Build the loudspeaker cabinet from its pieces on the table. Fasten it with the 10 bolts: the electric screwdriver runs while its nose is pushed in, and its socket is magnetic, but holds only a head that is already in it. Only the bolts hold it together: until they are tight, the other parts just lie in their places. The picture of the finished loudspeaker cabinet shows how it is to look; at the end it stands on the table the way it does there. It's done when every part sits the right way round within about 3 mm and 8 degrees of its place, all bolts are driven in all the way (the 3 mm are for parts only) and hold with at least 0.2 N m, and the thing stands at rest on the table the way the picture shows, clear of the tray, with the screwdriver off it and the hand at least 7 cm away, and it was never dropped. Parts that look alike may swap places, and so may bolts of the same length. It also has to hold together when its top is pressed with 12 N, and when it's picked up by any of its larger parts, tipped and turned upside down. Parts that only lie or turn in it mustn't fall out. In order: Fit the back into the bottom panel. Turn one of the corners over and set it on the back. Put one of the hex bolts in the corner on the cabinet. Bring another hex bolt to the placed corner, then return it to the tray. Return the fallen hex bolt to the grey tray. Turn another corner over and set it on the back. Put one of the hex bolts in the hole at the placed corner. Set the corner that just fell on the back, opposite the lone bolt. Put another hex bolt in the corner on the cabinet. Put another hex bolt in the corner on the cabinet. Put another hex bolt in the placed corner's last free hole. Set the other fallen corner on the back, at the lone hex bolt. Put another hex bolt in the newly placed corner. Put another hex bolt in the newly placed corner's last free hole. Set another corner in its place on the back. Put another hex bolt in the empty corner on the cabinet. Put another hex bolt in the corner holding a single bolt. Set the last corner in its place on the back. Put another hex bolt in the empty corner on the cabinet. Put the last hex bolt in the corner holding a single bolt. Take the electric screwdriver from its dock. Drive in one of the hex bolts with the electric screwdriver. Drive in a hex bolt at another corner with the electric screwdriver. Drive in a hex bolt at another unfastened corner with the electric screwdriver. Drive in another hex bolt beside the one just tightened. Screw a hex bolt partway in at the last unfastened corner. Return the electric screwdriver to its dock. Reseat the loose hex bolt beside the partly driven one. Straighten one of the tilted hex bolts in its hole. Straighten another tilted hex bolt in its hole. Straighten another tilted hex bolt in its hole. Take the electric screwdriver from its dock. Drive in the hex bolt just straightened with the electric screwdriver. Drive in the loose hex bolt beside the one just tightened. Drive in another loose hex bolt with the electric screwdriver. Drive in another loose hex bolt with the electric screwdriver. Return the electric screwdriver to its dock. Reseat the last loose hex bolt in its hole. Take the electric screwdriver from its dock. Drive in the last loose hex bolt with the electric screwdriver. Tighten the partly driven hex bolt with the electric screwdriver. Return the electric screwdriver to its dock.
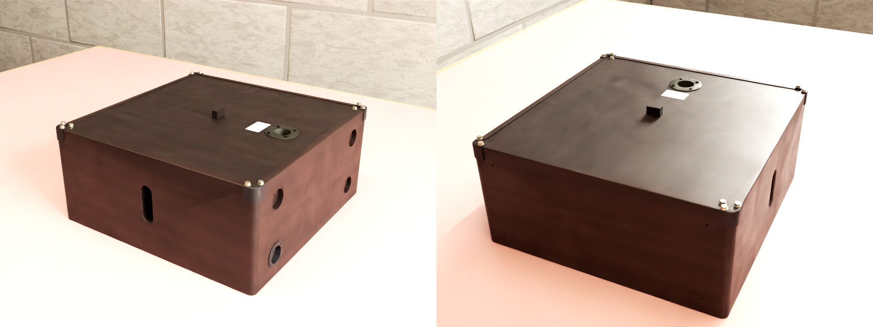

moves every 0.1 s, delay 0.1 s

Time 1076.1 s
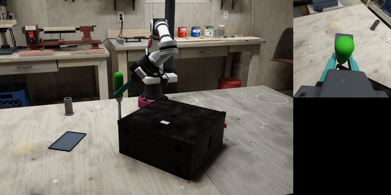C520 R469578475430569518525500597029

R500495500
R499493501
R496490502
R489493507500502500500
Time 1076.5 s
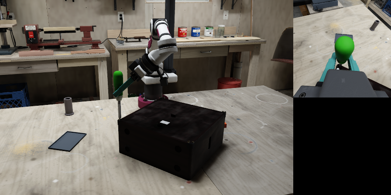C520 R469577475431570518525499597029

R479497514500504500500
R469500521500506500500
R461503527500507500500
R458505530500508500500
